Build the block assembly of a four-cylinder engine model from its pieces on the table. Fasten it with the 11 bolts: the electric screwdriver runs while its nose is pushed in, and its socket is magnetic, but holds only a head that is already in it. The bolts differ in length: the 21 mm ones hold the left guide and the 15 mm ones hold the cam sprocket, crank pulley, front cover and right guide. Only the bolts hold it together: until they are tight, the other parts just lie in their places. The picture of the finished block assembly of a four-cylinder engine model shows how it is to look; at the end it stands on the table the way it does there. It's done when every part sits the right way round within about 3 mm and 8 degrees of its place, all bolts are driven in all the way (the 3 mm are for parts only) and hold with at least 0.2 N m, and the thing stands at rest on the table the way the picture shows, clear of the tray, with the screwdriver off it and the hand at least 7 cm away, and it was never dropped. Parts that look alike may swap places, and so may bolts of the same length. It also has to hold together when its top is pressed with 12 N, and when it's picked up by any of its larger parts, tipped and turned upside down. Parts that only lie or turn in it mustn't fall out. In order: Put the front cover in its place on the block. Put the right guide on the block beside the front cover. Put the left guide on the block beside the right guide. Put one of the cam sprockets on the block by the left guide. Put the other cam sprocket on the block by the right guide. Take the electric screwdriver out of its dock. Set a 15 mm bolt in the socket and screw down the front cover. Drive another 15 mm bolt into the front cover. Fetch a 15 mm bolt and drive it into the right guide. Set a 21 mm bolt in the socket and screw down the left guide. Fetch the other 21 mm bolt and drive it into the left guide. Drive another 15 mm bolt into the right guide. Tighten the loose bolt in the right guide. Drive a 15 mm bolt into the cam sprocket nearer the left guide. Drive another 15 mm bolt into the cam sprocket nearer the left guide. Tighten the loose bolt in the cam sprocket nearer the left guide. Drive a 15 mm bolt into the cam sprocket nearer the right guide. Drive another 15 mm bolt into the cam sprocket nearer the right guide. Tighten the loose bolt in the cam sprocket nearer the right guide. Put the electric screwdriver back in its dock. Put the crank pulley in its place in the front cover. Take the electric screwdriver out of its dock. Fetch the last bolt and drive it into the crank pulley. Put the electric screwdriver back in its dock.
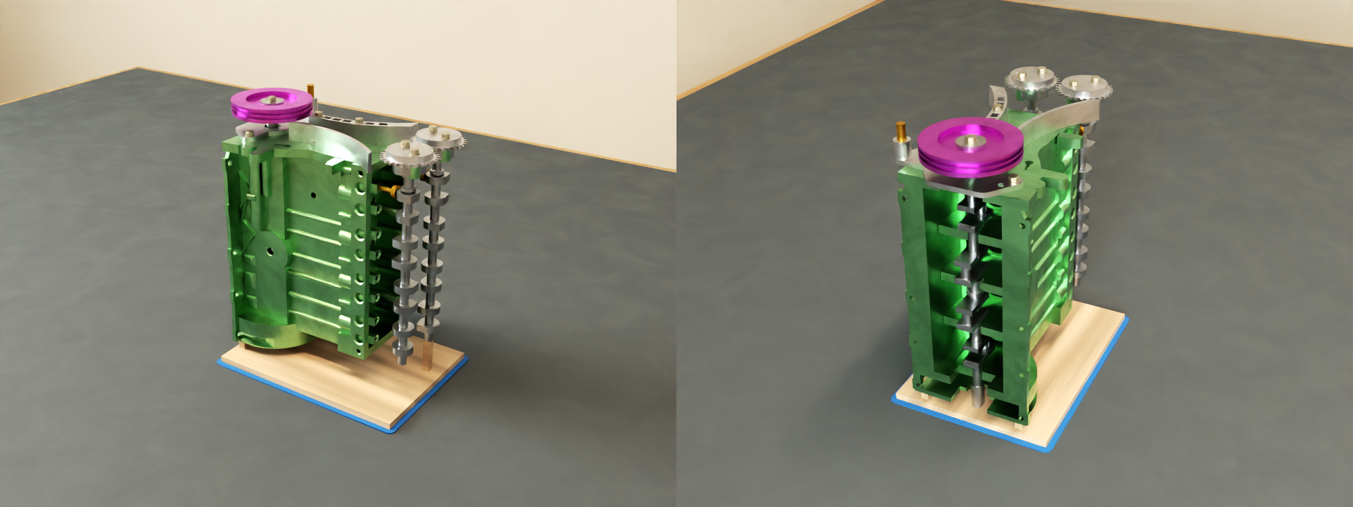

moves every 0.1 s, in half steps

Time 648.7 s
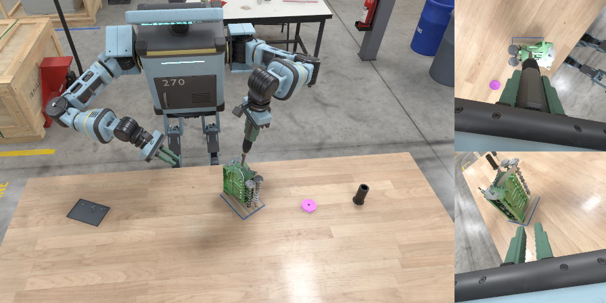C546 R449742466578558477460517410015e337715511 L521701458489599501458494591031e571671516

R408544491526546510500 L553512487498500479500e505478510
R406542492526546510500 L531518493498500487500
R405548494529546510500 L514524499
R405544491529546510500 L504514501
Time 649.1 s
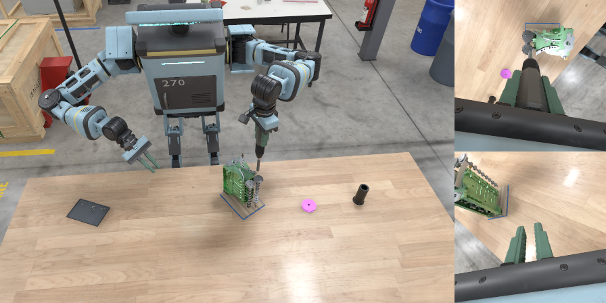C546 R429752464563570465431529434015e327713521 L529705456500600500458500591031e573669517

R405544491529546510500 L501508501
R408542491527546509500e477480528 L500504500501500499500
R408540491526546510500
R405540491527546512500
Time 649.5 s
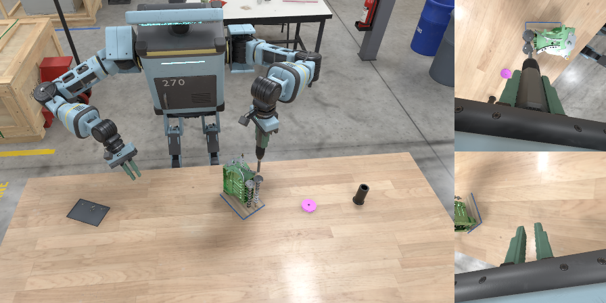C546 R412760462547580462413534464015e322709527 L529706456500600500458500591031e573670517

R405544494529546510500
R406542495529546510500
R405540497526544510500
R407540498526544510500
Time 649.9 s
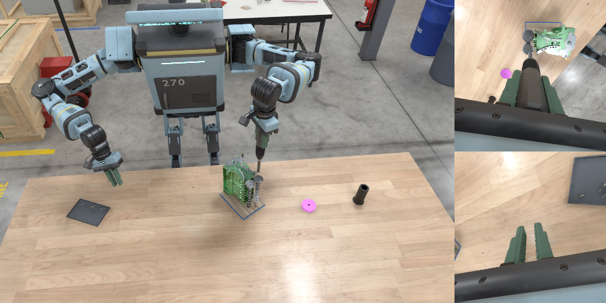C546 R388770461526591468405530507015e319707531 L529706456500600500458500591031e573670517

R409542498529546510500
R409540495529546510500
R412538495526546510500e504498493
R411538499526546510500
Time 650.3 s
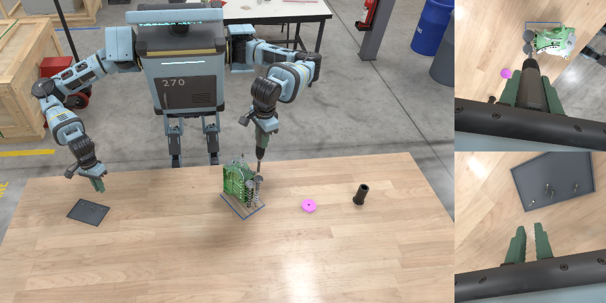C546 R369779460511598482412518544015e319707531 L529706456500600500458500591031e573670517

R414536502526542510500
R424534503524538509500
R439526501519530506500
R457518499512522505500
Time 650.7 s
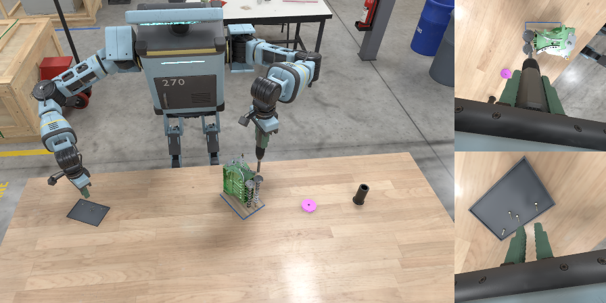C546 R353786460502600497428503569015e321709529 L529706456500600500458500591031e572670517

R476510500507512504500
R490504502
hold
hold
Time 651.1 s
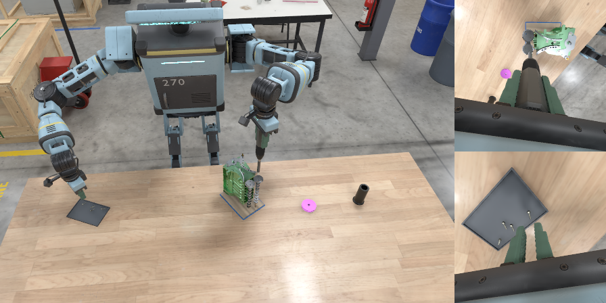C546 R350787460500600501431499573015e322710528 L529706456500600500458500591031e572670517

hold
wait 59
R500500500500500500494
R500506500
R500514500 L501500501
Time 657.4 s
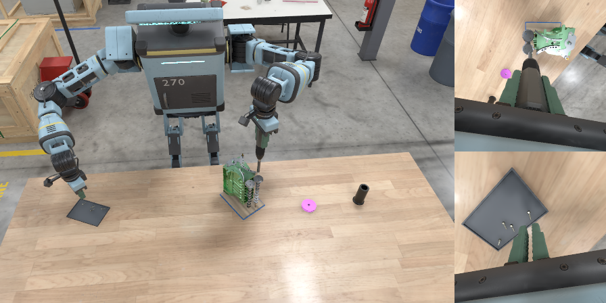C546 R350787460500600501431500573008e322710528 L529706456500600500458500591031e572669517

R499526501500498500500 L501506501
R497536500500496500500 L501512501
R497538500 L501512499
R499534499500498500503 L501510499
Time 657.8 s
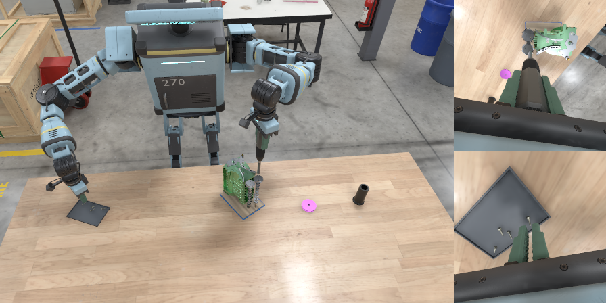C546 R349793460500600501430499572008e323713527 L530708456500600500458500591031e573671517

R499524501500498500503 L501506501
R499512501500500500496 L500504503
R500504500
R499502499 L500502500
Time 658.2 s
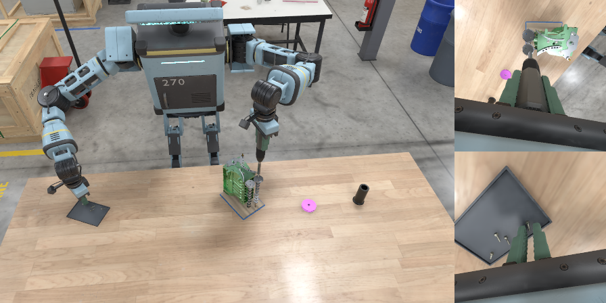C546 R349798460500600501430499571006e324714527 L530710456500600500458500591031e573671518

R496500496
R494500495
R495500493
R497498494
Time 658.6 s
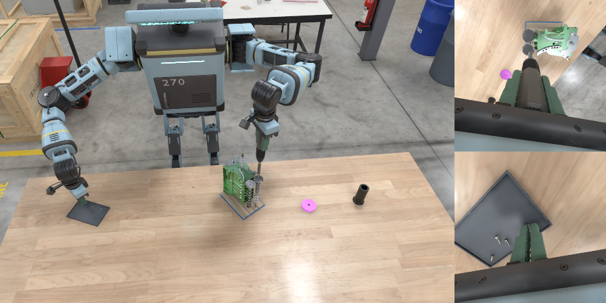C546 R348798459500600501430499571004e324714527 L530710456500600500458500591031e573671518

hold
R499500499
R499502499
R499506499
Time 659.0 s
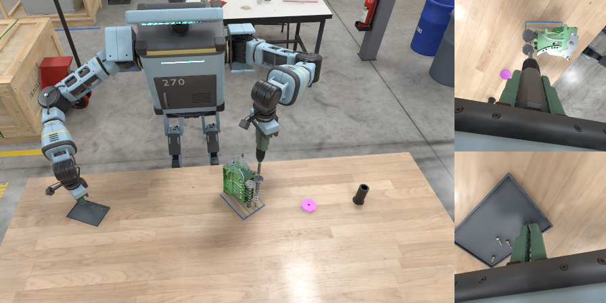C546 R348798459500600501430499571004e325715526 L530710456500600500458500591031e573671518

R500506500
R500504500
R500502500
hold
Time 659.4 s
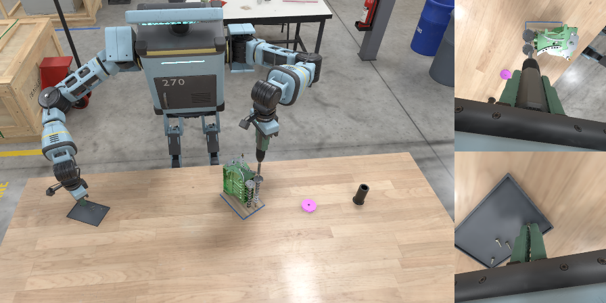C546 R348799459500600501430499571004e325715526 L530710456500600500458500591031e573671518

hold
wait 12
R500500500500500500495
L500500500
L500498500
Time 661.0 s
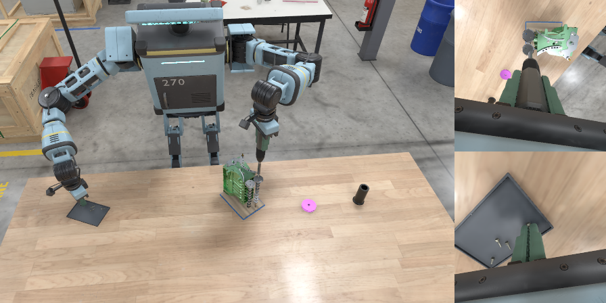C546 R348799459500600501430499571002e325715526 L530710456500600500458500591031e573671518

L499496501
L497494500
hold
hold
L500500500
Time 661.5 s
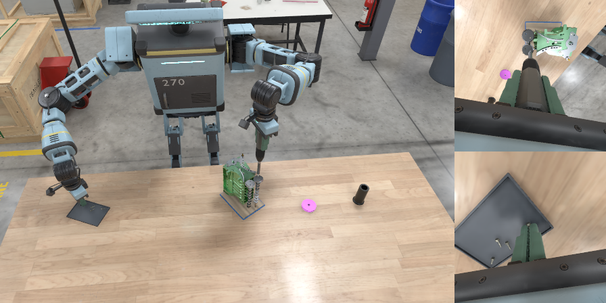C546 R348799459500600501430499571002e325715526 L530709456500600500458500591031e573671517

L500502500
L500502500
L500502500
hold
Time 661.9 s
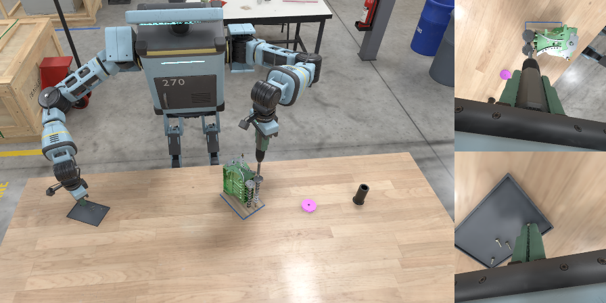C546 R348799459500600501430499571002e325715526 L530710456500600500458500591031e573671517

hold
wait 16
R500498500
R500486500
R503470500499498499500 L499500501
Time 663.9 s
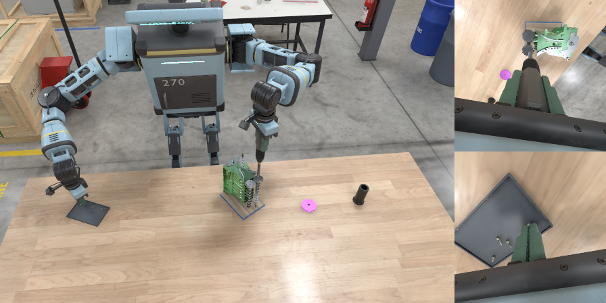C546 R348797459500600501430499571002e325714526 L530710456500600500458500591031e573671517

R520458502494488497500 L499506501
R544452503488476495500 L500510503
R567454502481462494500 L501510501
R586456501476450491500 L500508500
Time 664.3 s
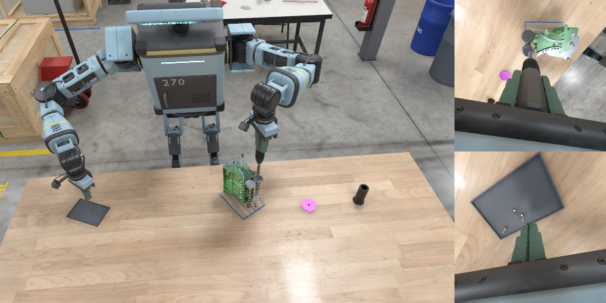C546 R359787459505599490416509553002e321710529 L530712456500600500458500591031e574672518

R598460503474446490500 L500510500
R601458503473446488500e493488505 L500510500
R602456502473446488500 L503510500
R602456502473446488500 L503510500
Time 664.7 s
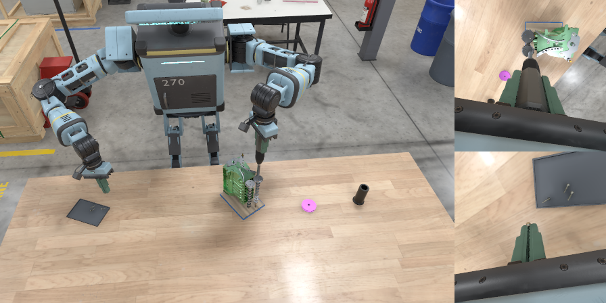C546 R380778460520595475404523512002e320708531 L530713456500600500458500591031e574673517

R603458503473444488500
R601460506473446488500 L500508500
R601460506471446490500 L499508501
R599460507471446490500
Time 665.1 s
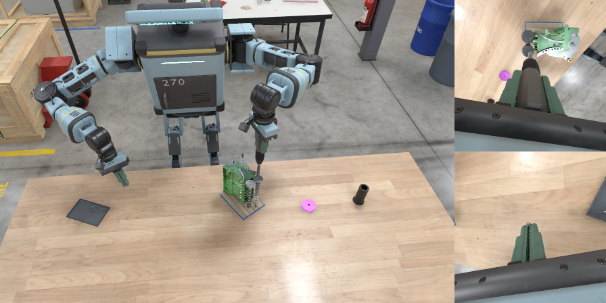C546 R402769461539586468410528468002e322710528 L529713456500600500458500591031e574673518

R601458509473444488500e516506477
R598456509474446490500 L500506500
R597456508474446490500
R602456507473444488500
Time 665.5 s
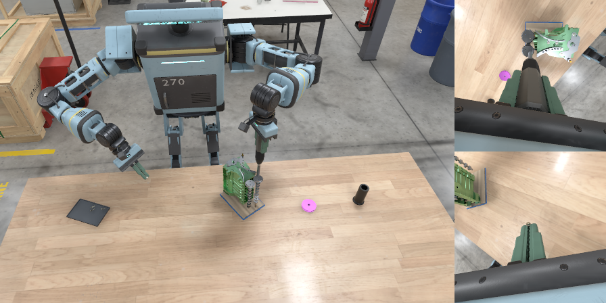C546 R423760464558576472434524429002e326712522 L529713456500600500458500591031e574673518

R602456507473446488500
R599458510471446490500e541508453
R601458512471446490500 L501506501
R598458512474446490500
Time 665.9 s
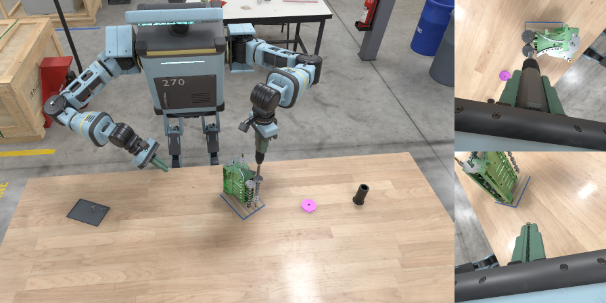C546 R445751466573566484470510405002e336715512 L530713456500600500458500591031e574673518

R584464512478454491500
R563472509481466494500
R536484506490482496500 L500506500
R511494502497494497500
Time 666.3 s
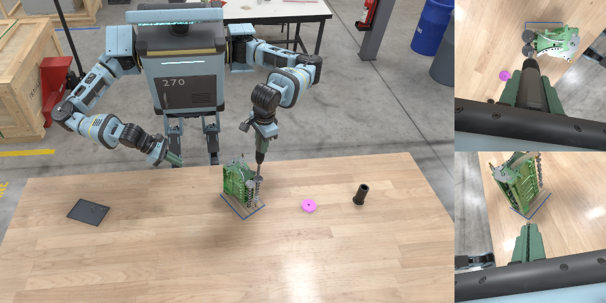C546 R457745468578562493491501400002e345717505 L530713456500600500458500591031e574673518

hold
R499500499500500500500
hold
hold
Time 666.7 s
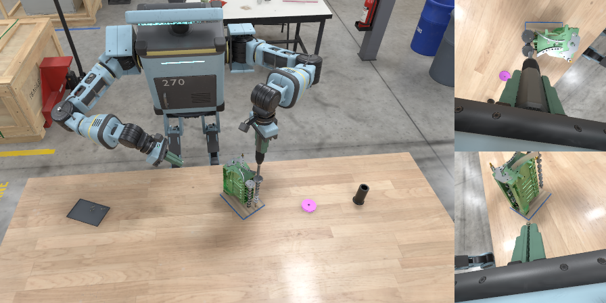C546 R457745467579561493491500400002e345717505 L530713456500600500458500591031e574673518

hold
hold
hold
hold
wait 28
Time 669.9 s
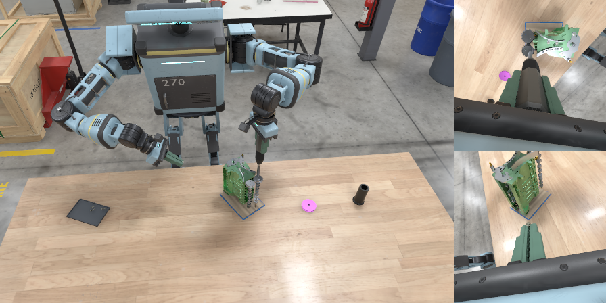C546 R457745467579562493491500400002e345717505 L530713456500600500458500591031e574673518

hold
hold
hold
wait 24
R508500500 L500502500
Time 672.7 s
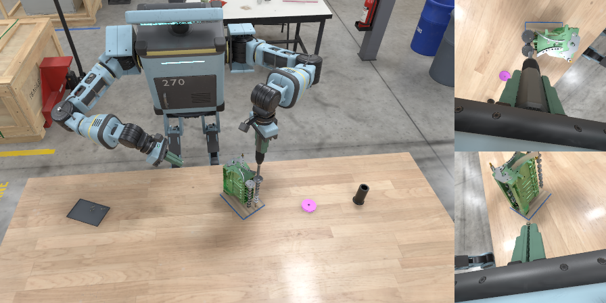C546 R457745467579562493491500400002e345717505 L530713456500600500458500591031e574673518

R518498501 L500498500
R531496502 L500492500
R540492501 L499482501
R544486503 L494468503500500503500
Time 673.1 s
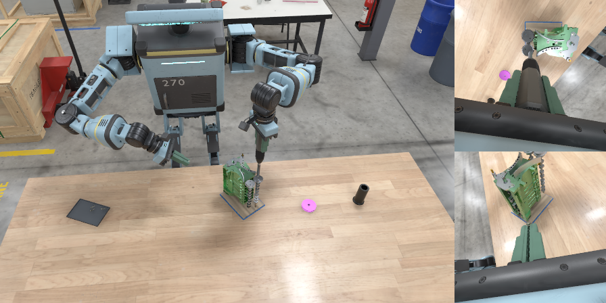C546 R463744468579562493491501400002e349718502 L530712456500600500458500591031e574672517

R540482504 L487460505500500506500
R531484502 L471464508500500511500
R523484499 L452468513502500518500
R511488500 L430480520502500527500
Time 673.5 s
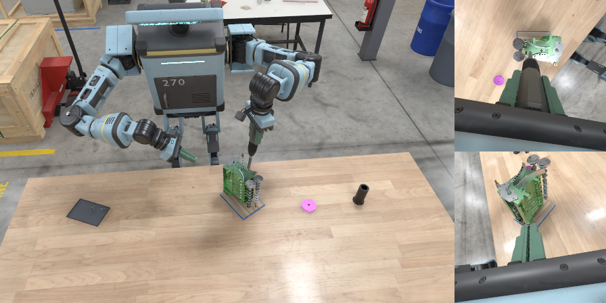C546 R470741468578562493491500400002e355717499 L524704458492600501458496591031e573670517

R504490498 L415490525503500532500
L406494528504500537500e500516497
R500498500 L405494526503500538500
L415494525503500535500
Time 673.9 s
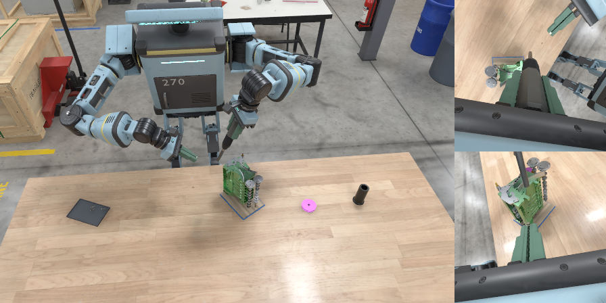C546 R470739468578562493491500400002e356716498 L502702464463593503462482591030e572674516

L431496521505500530500
L452496513502500521500
L469496507501500514500
L486498503
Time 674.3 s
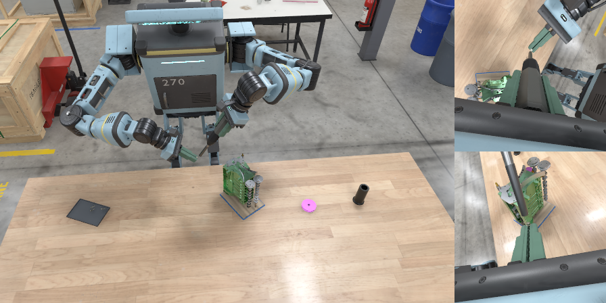C546 R470739468578562493491500400002e356716498 L493702466451587505465475590031e572677515

L496498502
hold
hold
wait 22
R507496501
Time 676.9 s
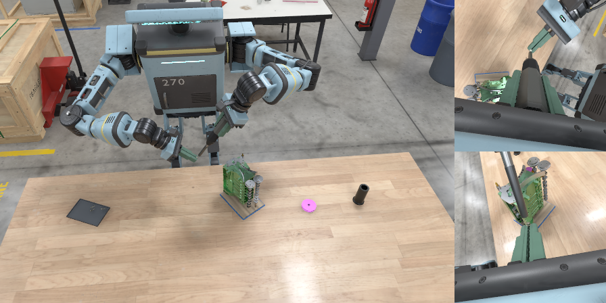C546 R471739468578562493491501400002e356716498 L492702466451587505465475590031e572678515

R516490504
R513488504
R507490501
R500492500
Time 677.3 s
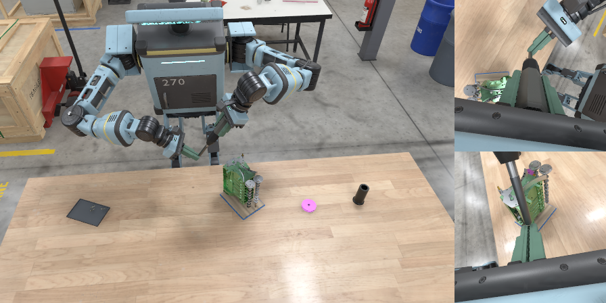C546 R473738468578562493491501400002e358716497 L493701466451587504464475590031e572678515

R496492502
R499494499
R504500496
R506500500 L500502500500500500500
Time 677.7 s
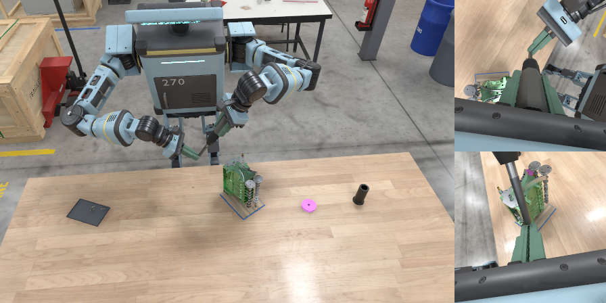C546 R473737468578562493491501400002e358715497 L493701466451587504464476590031e572678515

R500498506
R496496504
R494496497
R500498497
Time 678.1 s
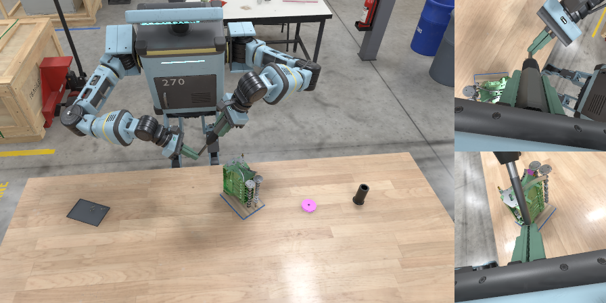C546 R472737468578562493491500400002e357715497 L492701466450586504465475590031e572678515

R506498500
R509494502
R507488501 L499500501
R507486501
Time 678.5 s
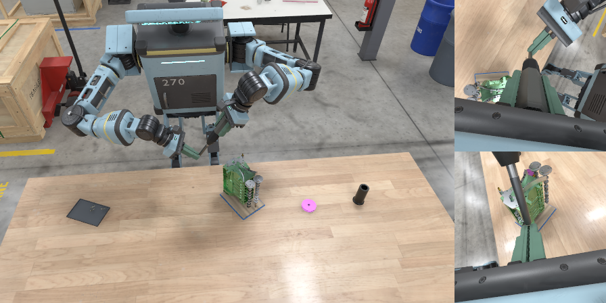C546 R473736468578562493491501400002e358715496 L493701466451587505465475590031e572678515

hold
R507490501498500485500
R507490501496500469500e480528519
R504492501498500473500 Le501498501
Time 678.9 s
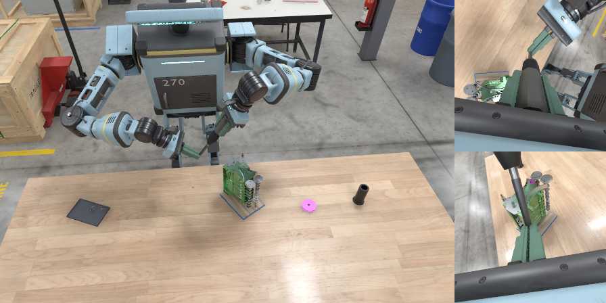C546 R474736468585553492490501400002e356718498 L493701466451587505465475590031e572678515

hold
R503494500
R499508501498498496500
hold
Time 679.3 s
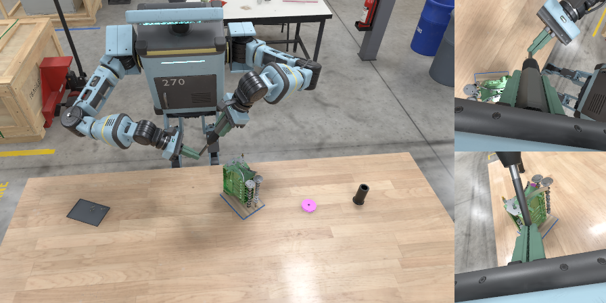C546 R473737468586550492491500400001e355719500 L493701466451587505465475590031e572677516

R499500501
hold
hold
hold
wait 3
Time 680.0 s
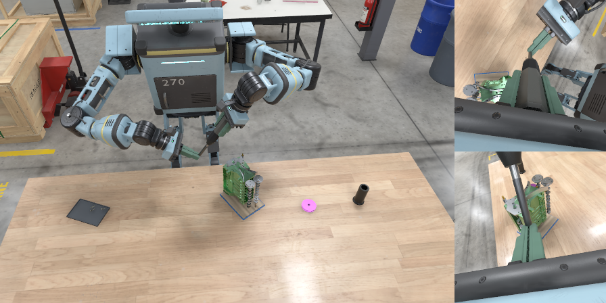C546 R473737468586550492491500400001e355719500 L493702466451587505465475590031e572677515

hold
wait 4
R500498500500500500500
hold
R501500501500500500514
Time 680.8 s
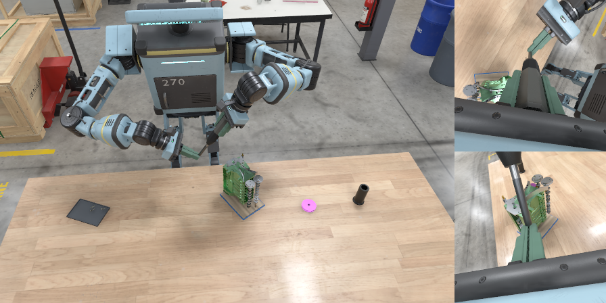C546 R473737468586550492491500400001e355719500 L493701466451587505465475590031e572677515

hold
hold
hold
hold
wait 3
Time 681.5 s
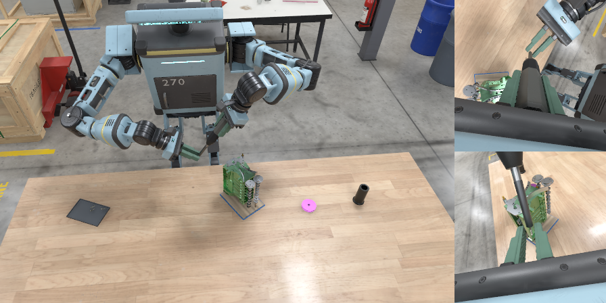C546 R473737468586550492491500400015e355719500 L492702466451587505465475590031e572677515

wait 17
L503498500
R494496500 L513496495498500496500
R486494501501502501500 L526494489498500490500
R473494500504504501500 L545494481498500482500
